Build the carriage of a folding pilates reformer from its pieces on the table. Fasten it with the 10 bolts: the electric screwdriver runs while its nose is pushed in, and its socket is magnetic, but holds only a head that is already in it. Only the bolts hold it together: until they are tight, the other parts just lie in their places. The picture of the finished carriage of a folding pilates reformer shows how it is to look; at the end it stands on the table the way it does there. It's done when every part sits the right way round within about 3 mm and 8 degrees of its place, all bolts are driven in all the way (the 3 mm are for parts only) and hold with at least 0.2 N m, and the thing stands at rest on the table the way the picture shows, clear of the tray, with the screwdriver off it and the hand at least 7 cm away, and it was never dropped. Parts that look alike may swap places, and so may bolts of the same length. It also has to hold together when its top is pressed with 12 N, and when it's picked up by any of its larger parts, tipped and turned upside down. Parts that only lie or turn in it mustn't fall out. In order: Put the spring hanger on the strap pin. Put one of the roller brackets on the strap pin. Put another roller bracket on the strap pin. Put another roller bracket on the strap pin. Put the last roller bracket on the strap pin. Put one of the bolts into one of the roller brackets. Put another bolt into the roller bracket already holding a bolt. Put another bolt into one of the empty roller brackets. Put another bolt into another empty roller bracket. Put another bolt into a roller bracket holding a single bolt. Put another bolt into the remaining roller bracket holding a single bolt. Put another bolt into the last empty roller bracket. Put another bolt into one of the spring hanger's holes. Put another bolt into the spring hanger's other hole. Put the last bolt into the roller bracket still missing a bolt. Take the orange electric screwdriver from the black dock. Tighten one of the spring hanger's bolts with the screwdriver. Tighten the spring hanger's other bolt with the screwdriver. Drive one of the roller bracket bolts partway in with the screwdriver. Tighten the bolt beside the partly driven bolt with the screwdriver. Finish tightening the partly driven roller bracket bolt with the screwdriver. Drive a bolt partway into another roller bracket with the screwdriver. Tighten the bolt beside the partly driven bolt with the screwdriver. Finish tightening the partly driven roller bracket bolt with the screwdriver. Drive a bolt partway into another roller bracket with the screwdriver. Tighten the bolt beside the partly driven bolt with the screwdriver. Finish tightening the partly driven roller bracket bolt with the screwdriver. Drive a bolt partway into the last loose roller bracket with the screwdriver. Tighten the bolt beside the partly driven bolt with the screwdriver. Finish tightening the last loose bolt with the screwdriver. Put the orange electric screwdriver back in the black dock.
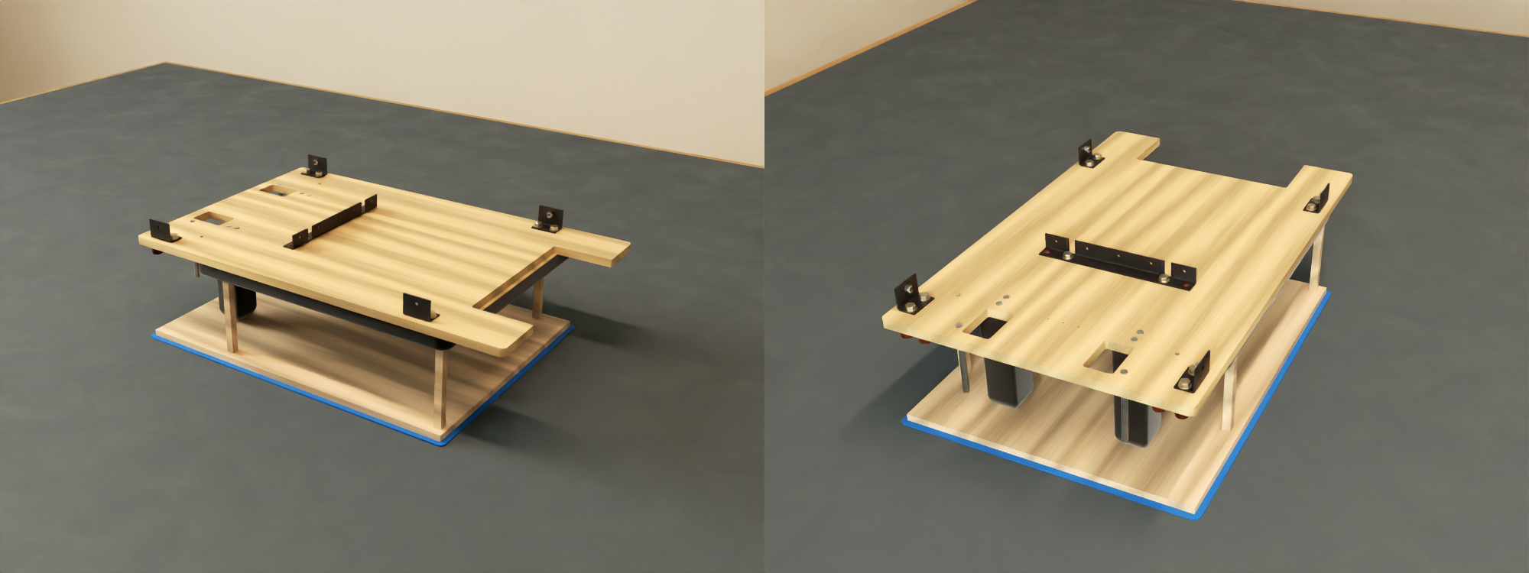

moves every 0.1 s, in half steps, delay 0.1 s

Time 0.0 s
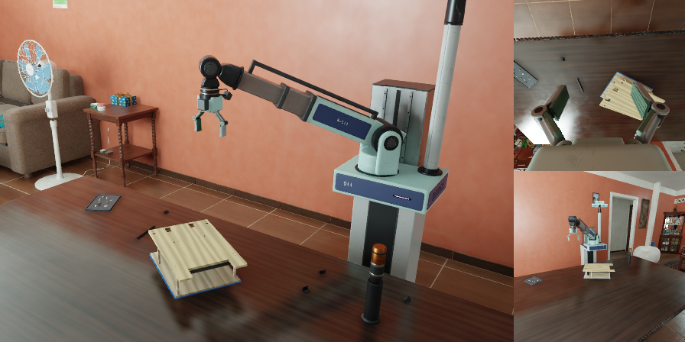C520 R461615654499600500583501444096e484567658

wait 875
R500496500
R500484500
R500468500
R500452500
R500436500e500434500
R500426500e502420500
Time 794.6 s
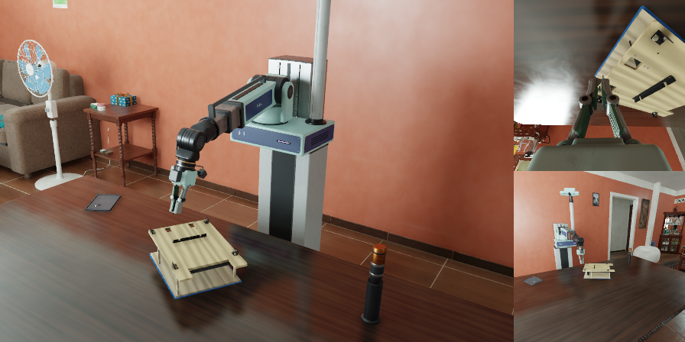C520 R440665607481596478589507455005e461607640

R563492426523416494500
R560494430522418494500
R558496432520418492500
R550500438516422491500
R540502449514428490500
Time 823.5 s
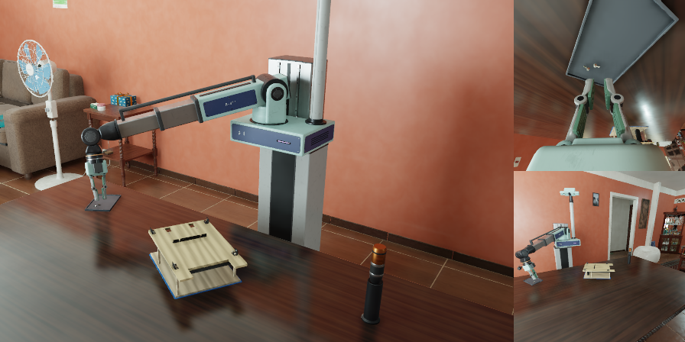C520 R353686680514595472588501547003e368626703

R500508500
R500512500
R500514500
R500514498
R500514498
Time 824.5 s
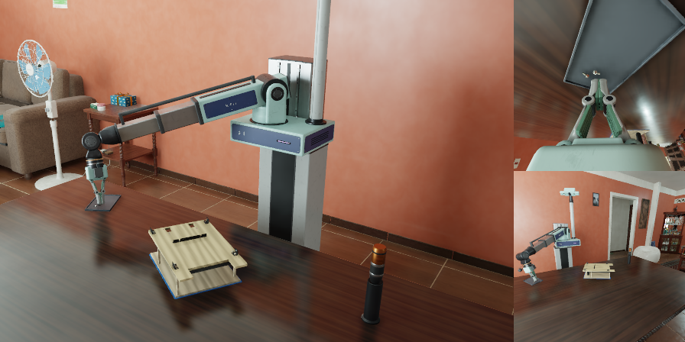C520 R354691680514595472588501547000e368630702

R500508500
R500508500
hold
R500504500
hold
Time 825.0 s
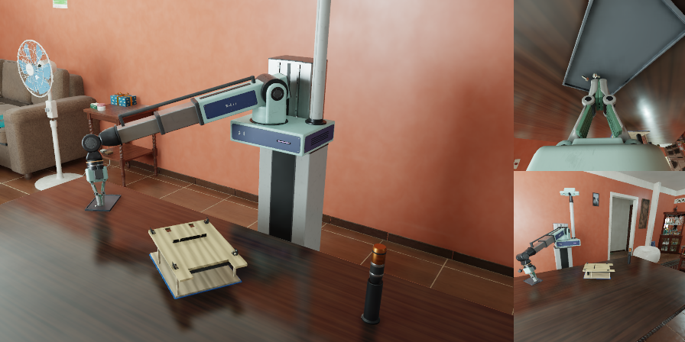C520 R354693680514595472588501547000e368632702

R500502500
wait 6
R498500502
R497500506
R495500507
R494500511
R494500511
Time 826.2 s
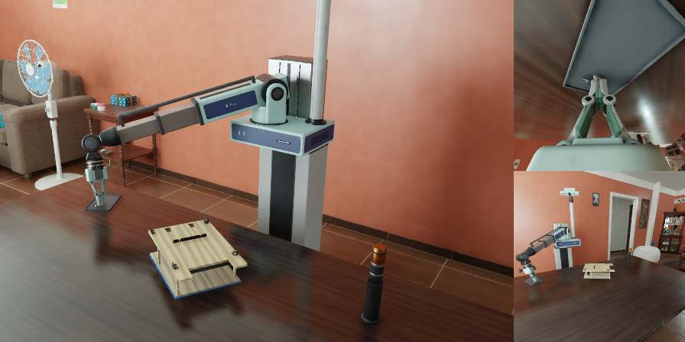C520 R353693680514595472588501547000e368632703

R494500511
R496500511
R496500511
R496500509
R497500507
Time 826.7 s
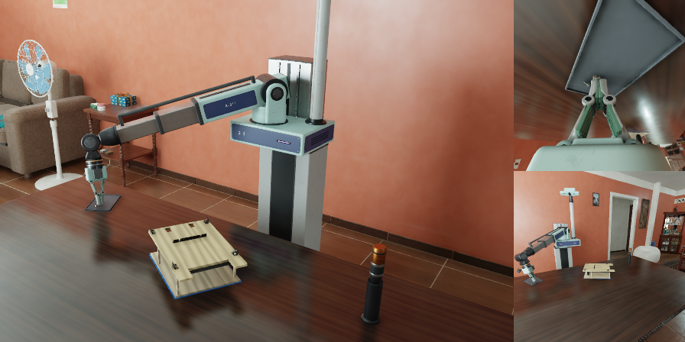C520 R352693683514595472588501547000e367632705

hold
hold
hold
hold
hold
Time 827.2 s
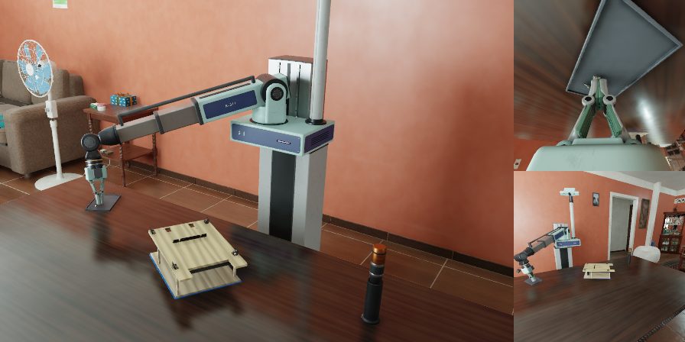C520 R352693683514595472588501547000e366632706

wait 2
R500498500
R500496498
R501488496
R503480493500500500514
R504474491500500500512
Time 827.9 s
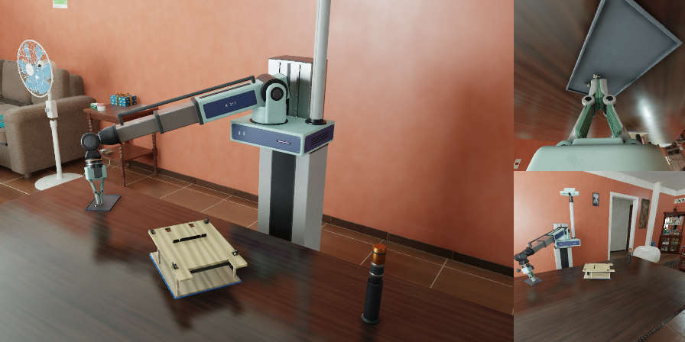C520 R352692683514595472588501547000e366632705

R506472489
R506476489
R504480491
hold
R501494496
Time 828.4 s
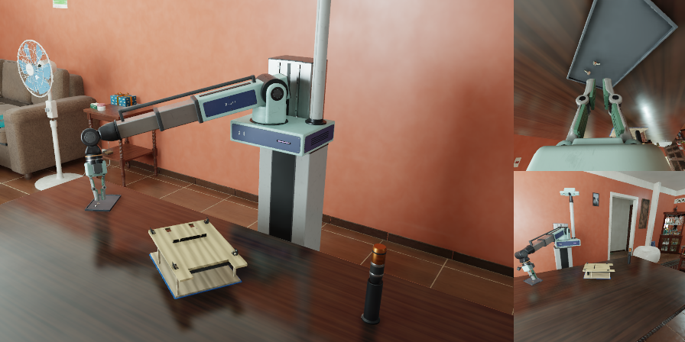C520 R353687681514595472588501547012e368627703

hold
hold
R500500500
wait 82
R500498500500498502500
R500496500501496506500
R500492500501492516500
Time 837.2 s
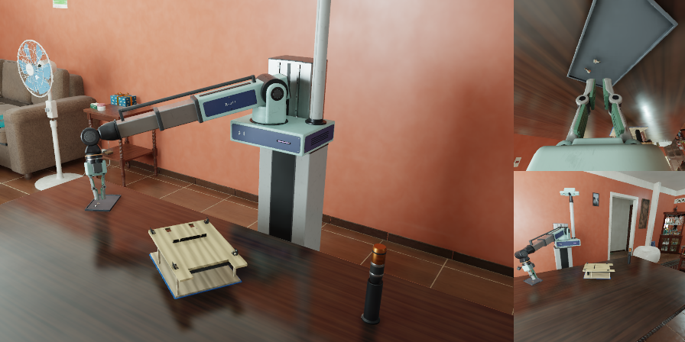C520 R353686681514595472588501547012e368626703

R502486498505488527500
R502484498507482540500
R502484498511476551500
R502488498515472558500
R500492498519470563500
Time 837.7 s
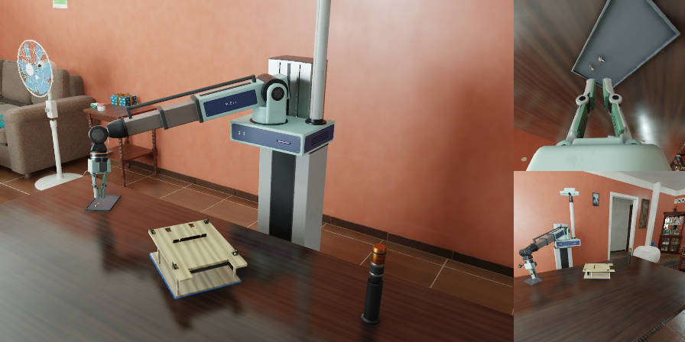C520 R353684681494597476580519557012e381623701

R501496496522468565500
R501500496526468566500
R501502496528470564500
R501502496531474561500
R501504496534476557500
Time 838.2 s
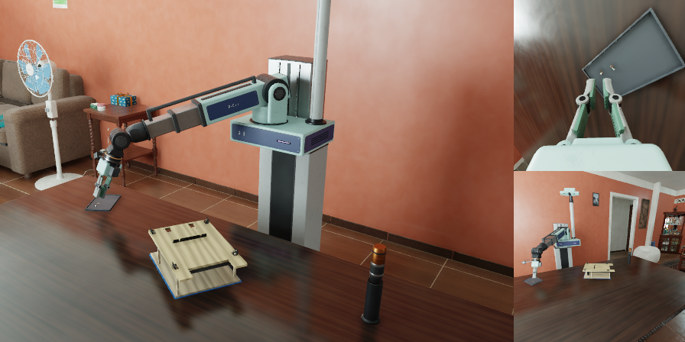C520 R352684680457589486552538576012e401627697

R501506496538476556500
R501510494540478556500
R499510494544480555500
R499510494546482556500
R499510494549484554500
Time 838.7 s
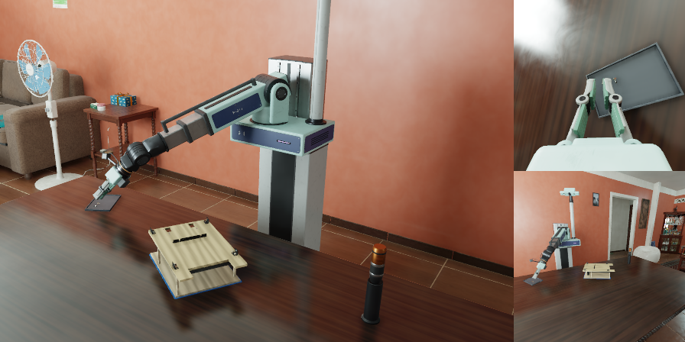C520 R352685680429570497528532591012e414636692

R499512494549486552500
R499510494546490547500
R497508493539492540500
R497504495531496530500
R499502496523496521500
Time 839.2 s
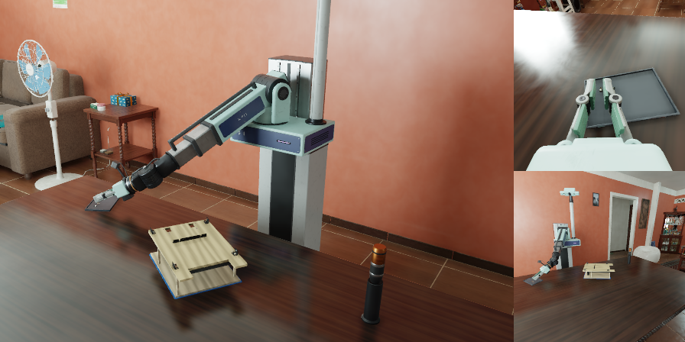C520 R352687679408539509512506599012e423655685

hold
R500500500
R500500502502500502500
hold
hold
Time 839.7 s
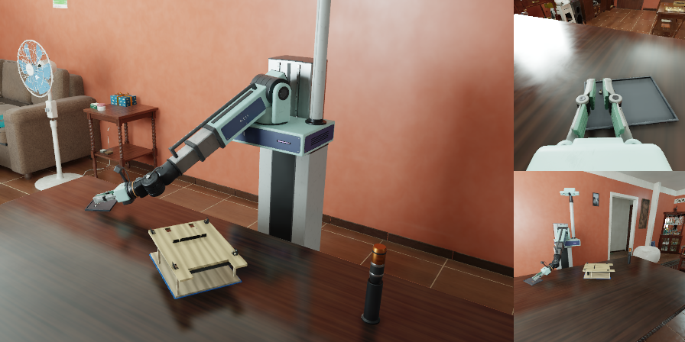C520 R352687679406532510511500599012e424657685

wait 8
R498502500
R498504500500502500500
R496508499
R496510501
R494512501500502500500
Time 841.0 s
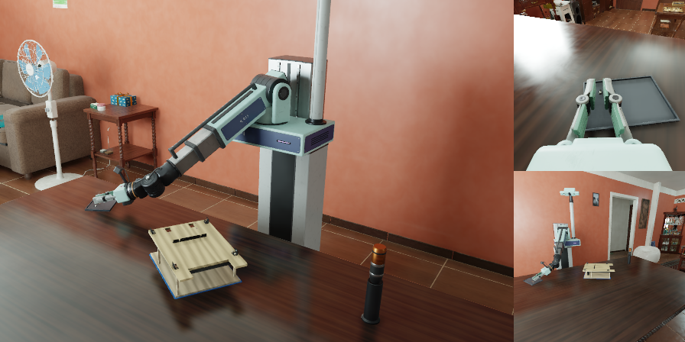C520 R351688679406532511511500599012e423658684

R493512503
R494512501500502500500
R494512501500502500500
R494512501
R496512501500502500500
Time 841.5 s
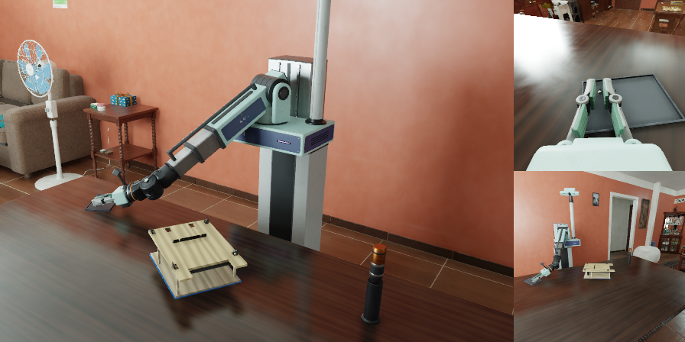C520 R350691679406532512513500599012e422660684

R498510502
R498508502
R500508500
R500506500
R500506500
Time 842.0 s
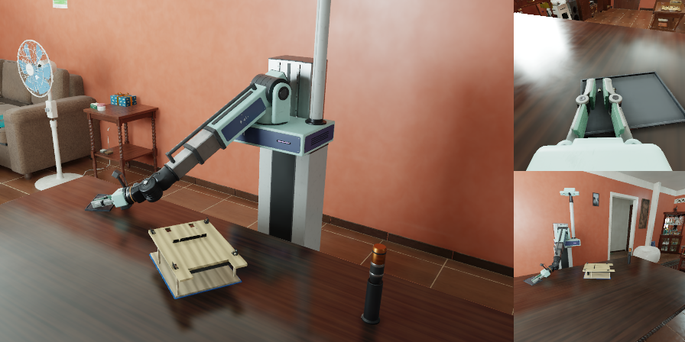C520 R350693679406532513513500599012e421662683

R500506500
R500508500
R500500500
hold
hold
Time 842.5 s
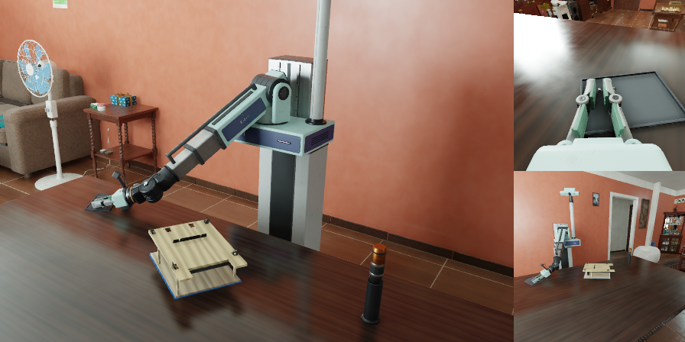C520 R350693679406531513513500599012e421663683

hold
hold
hold
R500500500500500500494
R500500500500500500494
R500500500500500500494
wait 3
R500500500500500500493
hold
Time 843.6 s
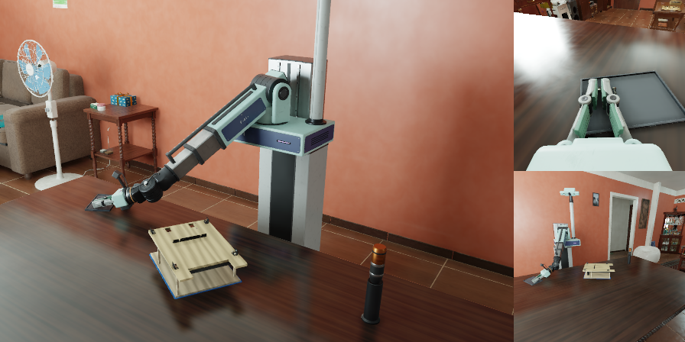C520 R350693679406532513513500599006e421662683

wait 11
R500498500
R500494500
R505488495496500497500
R513478486493502495500
R526468470488504488500
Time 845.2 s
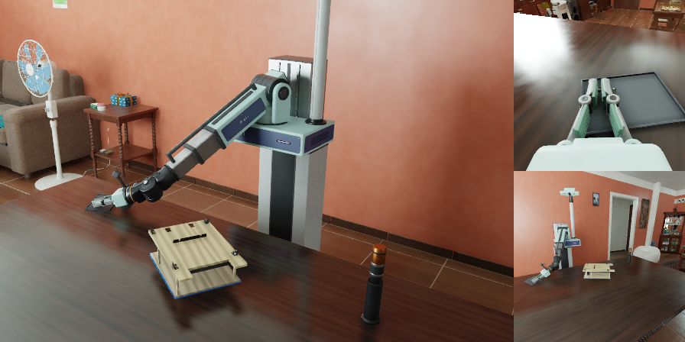C520 R350692679406533512513501599006e422660683

R542458453481506480500
R557454434476506475500
R572454422473508472500
R579458415473510472500
R582464414473510470500
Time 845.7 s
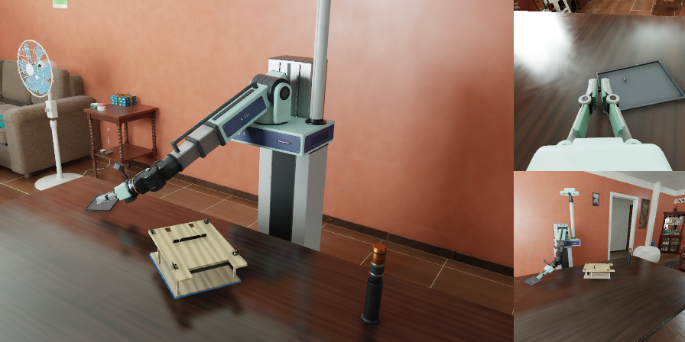C520 R359684670412545511518511598006e427648677

R582468412473512470500
R585470408473512470500
R587468405473514468500
R590466403473516468500
R592466399474516467500
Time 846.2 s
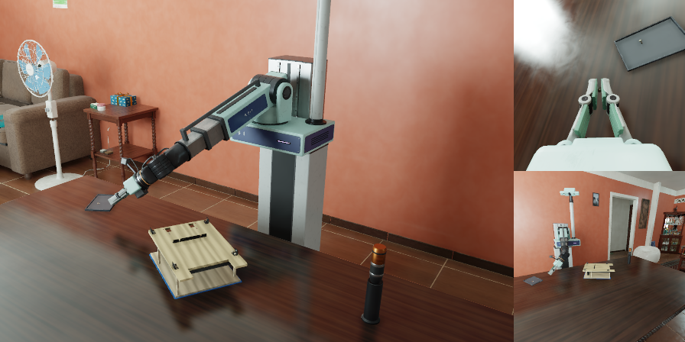C520 R376678652423564508530523593006e436633664

R593468398476518467500
R591470397478518467500
R588472399479518470500
R588474401479518470500
R588474399480520468500
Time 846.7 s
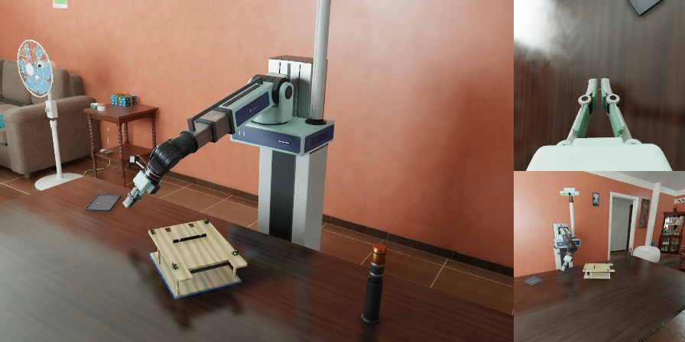C520 R396671630442581504548530583006e444618645

R588476399480522466500
R591478397482524466500
R588480401482522466500
R583480406484522466500
R579482407486522467500
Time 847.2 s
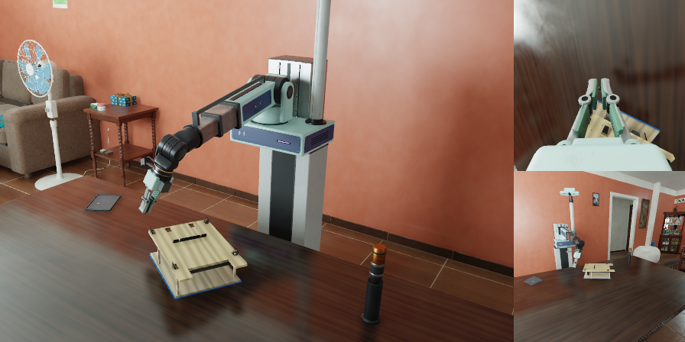C520 R415666610462593500566526571006e449609630

R581484405486524467500
R584488402488526465500
R588490399489528463500
R583496404491526464500
R573500416490524466500
